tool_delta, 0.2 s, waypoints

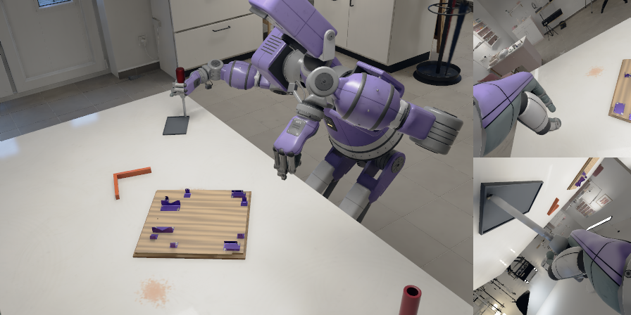R -329 837 1826, -100 0 0, 0 14 -99, 0, tips 35 64 102, 21 41 64, 6 40 64, -10 38 58. L 85 664 947, 0 100 0, 68 0 73, 5, tips 15 -32 124, 15 -62 125, 7 -44 74, -10 -41 66. Base. Camera 983, -3 55 84, 100 6 0

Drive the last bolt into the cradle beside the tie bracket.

R499501516498501500500t500500500i501507494m500507495r500501497 L500500500500500500501t500501500m500500500r500500500 B500500500
